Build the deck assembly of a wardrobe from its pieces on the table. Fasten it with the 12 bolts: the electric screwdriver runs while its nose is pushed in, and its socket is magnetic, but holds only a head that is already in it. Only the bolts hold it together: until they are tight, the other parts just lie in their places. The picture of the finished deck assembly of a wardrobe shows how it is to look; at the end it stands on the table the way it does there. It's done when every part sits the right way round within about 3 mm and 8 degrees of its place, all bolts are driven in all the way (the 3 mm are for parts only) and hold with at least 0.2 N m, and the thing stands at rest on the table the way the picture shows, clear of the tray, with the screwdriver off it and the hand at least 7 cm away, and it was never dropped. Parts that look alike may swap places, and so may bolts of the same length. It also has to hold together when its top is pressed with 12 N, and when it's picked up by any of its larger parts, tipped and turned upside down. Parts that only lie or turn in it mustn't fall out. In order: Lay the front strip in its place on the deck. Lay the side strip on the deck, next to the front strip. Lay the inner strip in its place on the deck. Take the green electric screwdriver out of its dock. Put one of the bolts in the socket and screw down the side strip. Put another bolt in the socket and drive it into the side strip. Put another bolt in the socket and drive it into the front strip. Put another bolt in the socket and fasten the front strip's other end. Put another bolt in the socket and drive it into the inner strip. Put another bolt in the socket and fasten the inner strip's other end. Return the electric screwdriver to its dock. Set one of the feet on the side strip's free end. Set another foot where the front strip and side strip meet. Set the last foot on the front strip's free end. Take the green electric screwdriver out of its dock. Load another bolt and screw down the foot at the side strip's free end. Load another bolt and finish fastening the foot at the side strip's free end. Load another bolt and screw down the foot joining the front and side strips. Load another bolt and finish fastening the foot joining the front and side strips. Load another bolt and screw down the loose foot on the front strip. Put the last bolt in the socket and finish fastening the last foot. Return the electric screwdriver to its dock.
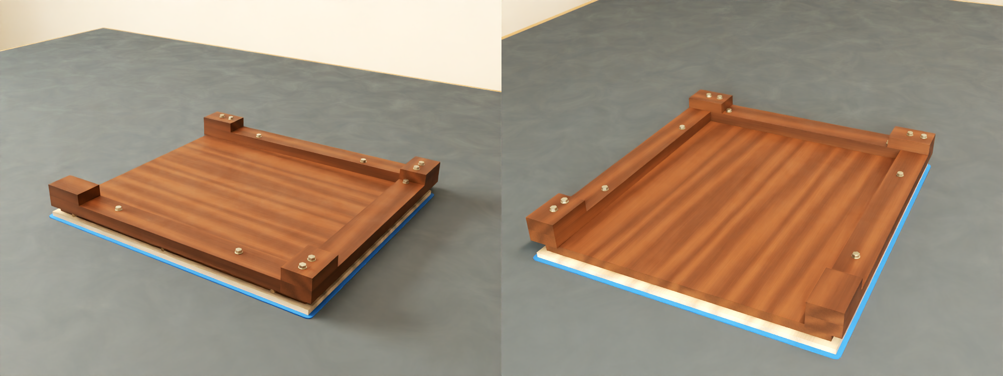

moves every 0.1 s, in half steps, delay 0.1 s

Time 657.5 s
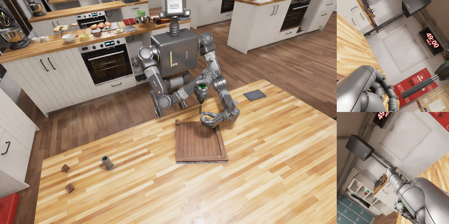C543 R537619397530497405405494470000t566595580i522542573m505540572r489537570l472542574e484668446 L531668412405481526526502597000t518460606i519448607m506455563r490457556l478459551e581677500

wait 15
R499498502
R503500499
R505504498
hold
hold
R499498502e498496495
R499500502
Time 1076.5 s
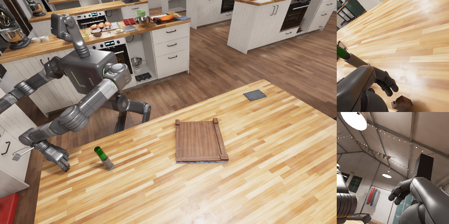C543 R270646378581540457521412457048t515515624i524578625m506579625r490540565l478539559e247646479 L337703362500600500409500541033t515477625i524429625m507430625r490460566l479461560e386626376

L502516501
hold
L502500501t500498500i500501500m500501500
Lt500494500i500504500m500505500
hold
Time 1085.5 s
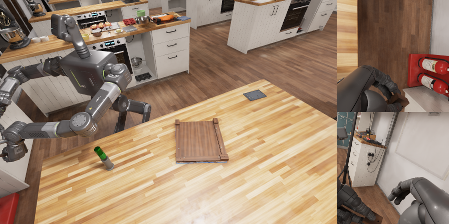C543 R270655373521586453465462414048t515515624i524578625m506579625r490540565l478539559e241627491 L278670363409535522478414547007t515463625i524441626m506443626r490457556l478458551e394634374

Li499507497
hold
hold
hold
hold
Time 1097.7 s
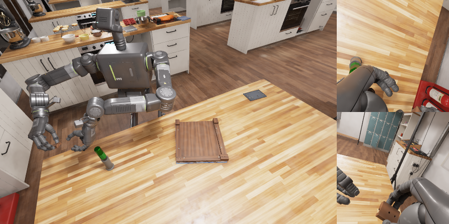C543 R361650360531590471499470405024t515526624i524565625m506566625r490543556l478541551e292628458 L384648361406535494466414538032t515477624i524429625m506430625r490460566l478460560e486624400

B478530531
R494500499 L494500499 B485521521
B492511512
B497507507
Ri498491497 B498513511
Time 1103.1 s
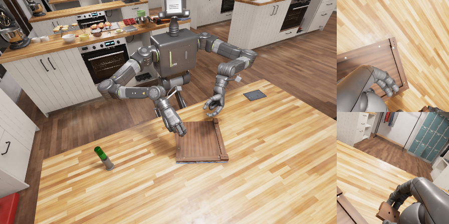C543 R504661378529595490531481407024t515526624i524565625m506565625r490543556l478541551e407631435 L541648402420534451452414518032t515477624i524429625m506430625r490460566l478460560e612625490

R495566482511530523500 L596494559
R496566480511530523500 L596496559
R496564480511530523500e555514477 L596496559
R496560480511528520500 L599494557
R497552483510524518500 L600494555
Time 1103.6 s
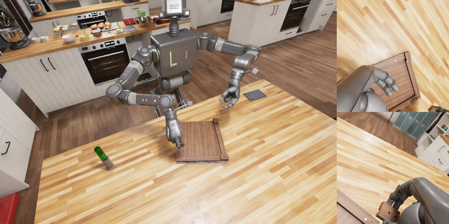C543 R501677374509599495510494401024t515526624i524565625m506565625r490543556l478541551e419635430 L564647416420534451452414518032t515477624i524429625m506430625r490460566l478460560e626626509

R496540489507518514500 L598494554
R496526494505512509500 L594494554
R497512497502506505500i499493498 L594492554
R498502499 L596494555
L599496557
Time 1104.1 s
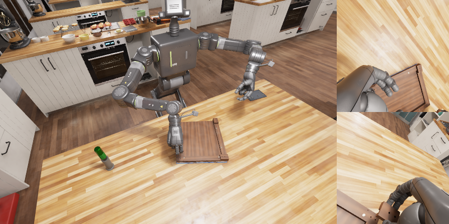C543 R500685371500600500498500400024t515526624i523565625m506565625r490543556l478541551e426638427 L588646428420534451452414518032t515477624i524429625m506430625r490460566l478460560e634626529

L598496556
L593496552e507486562
R499498502 L582494546
L561494535
L539496525
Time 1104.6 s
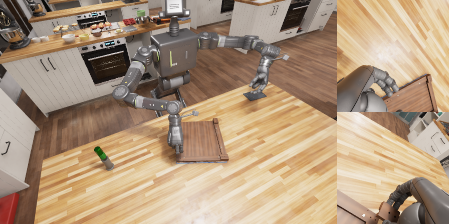C543 R501685371500600499498499400024t515526624i523565625m506565625r490543556l478541551e427638427 L610645440420534451452414518032t515477624i524429625m506430625r490460566l478460560e636623545

hold
L505498504
hold
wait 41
Ri500493498
hold
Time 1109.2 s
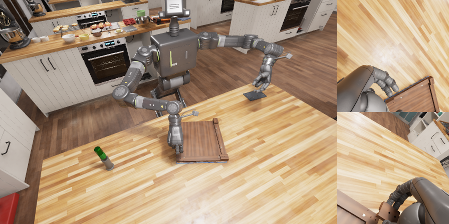C543 R501685371500600499498499400024t515526624i523565625m506565625r490543556l478541551e427638427 L613645442420534451452414518032t515477624i524429625m506430625r490460566l478460560e636623548

hold
hold
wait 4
R498510499
R500528496501498498500
R501552494502498501500t501516495
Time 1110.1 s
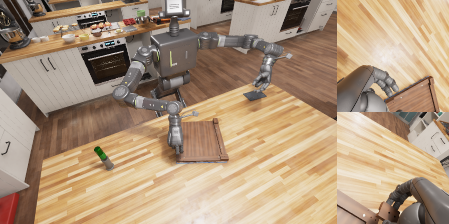C543 R501686371500600499498499400024t515526624i524565625m506565625r490543556l478541551e427638427 L614645442420534451452414518032t515477624i524429625m506430625r490460566l478460560e636623548

R501566494
R502568496502500501500
R499558497
R498540499
R497526501t502515496e504506500
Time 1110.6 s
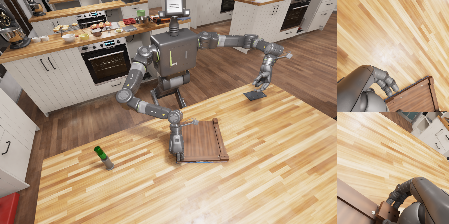C543 R501701370500600501499501400024t515527624i524565625m506565625r490543556l478541551e429644428 L614645442420534451452414518032t515477624i524429625m506430625r490460566l478460560e636623548

R499516502500500500500
R500510500
R500508500
R497508501
R497506501
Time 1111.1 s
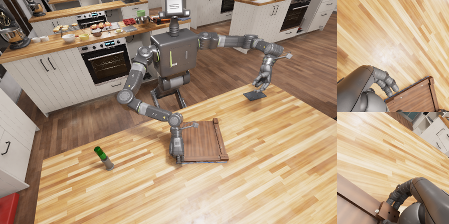C543 R501705369499600501499501400024t515527624i524565625m506565625r490543556l478541551e430645428 L614645442420534451452414518032t515477624i524429625m506430625r490460566l478460560e636623548

R497504501
hold
R497504501
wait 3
Ri498493498
hold
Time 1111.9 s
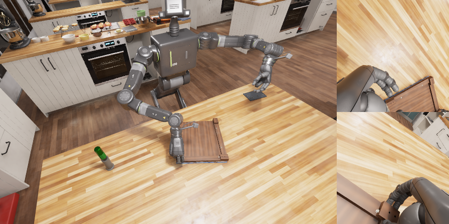C543 R501705369500600501499501400024t515527624i524565625m506565625r490543556l478541551e430646428 L614645442420534451452414518032t515477624i524429625m506430625r490460566l478460560e636623548

hold
hold
hold
hold
hold
hold
hold
hold
Rt501515496
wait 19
Ri500493498
hold
Rt500514496
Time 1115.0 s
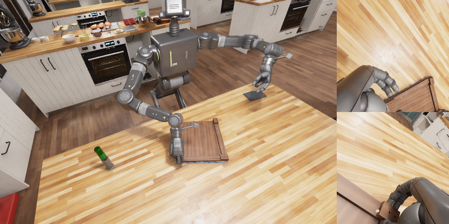C543 R501705369500600501499501400024t515527624i524565625m506565625r490543556l478541551e430646428 L614645442420534451452414518032t515477624i524429625m506430625r490460566l478460560e636623548

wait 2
Rt501515496
hold
Rt502515496
hold
R498500504500498500500
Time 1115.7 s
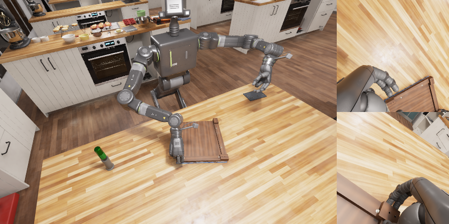C543 R501706369499600501499501400024t515526624i524565625m506565625r490543556l478541551e430646429 L614645442420534451452414518032t515477624i524429625m506430625r490460566l478460560e636623548

R498498504
hold
R498498504
Rm499492497
hold
R499498502
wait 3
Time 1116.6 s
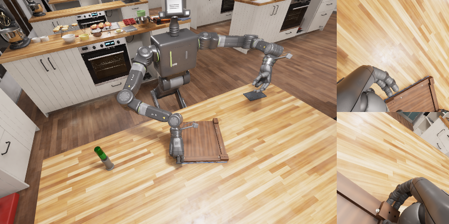C543 R501706369499600501500501400024t515527624i524566625m506565625r490543556l478541551e430646429 L613645442420534451452414518032t515477624i524429625m506430625r490460566l478460560e636623548

hold
hold
Rm500492497
hold
hold
hold
hold
hold
hold
hold
hold
hold
hold
hold
hold
hold
hold
hold
hold
Ri498492498
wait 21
Rm500492496
R497496501
Rt501509498i500495499m500495498
Rt500502500i500499500m500499500
Rt500499500i500501500m500501501
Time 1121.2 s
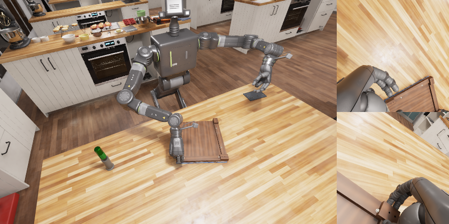C543 R501705369499600501500501400024t515526624i524566625m506565625r490543556l478541551e430646429 L614645442420534451452414518032t515477624i524429625m506430625r490460566l478460560e636623548

Rt500499500i500502500m500502501
Rt500498500i500502500m500502500
Rt500498500i500503500m500503500
Rt500493500i500508500m500508500r500499502l500499502
Rt500494500r500499505l500499504
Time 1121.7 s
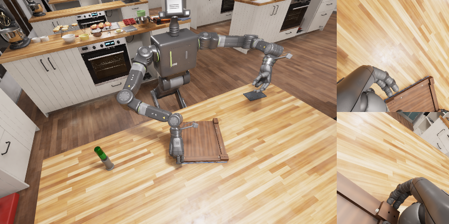C543 R501705369499600501500501400031t515523624i524569625m506569625r490543556l478541551e430645429 L614645442420534451452414518032t515477624i524429625m506430625r490460566l478460560e636623548

Rr500499505l500498505
Rr500499506l501499505
Rr500499505l500499504
Rr500499504l500500503
R499488502
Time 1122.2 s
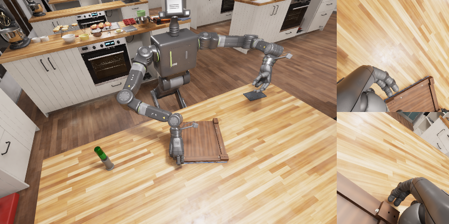C543 R501705369499600501500501400043t515518624i524576625m506576626r490541564l479539558e430645429 L614645442420534451452414518032t515477624i524429625m506430625r490460566l478460560e636623548

R499462502r500500501
R499434502r500500501
R499416502
R498416504
R498428504e495468491
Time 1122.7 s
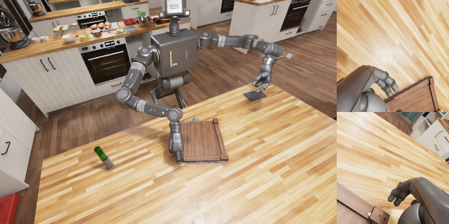C543 R501693370500600501500501400043t515518624i524576625m506576626r490540566l479539559e429642428 L613645442420534451452414518032t515477624i524429625m506430625r490460566l478460560e636623548

R497450501
R497476501
hold
hold
hold
hold
hold
R497498501
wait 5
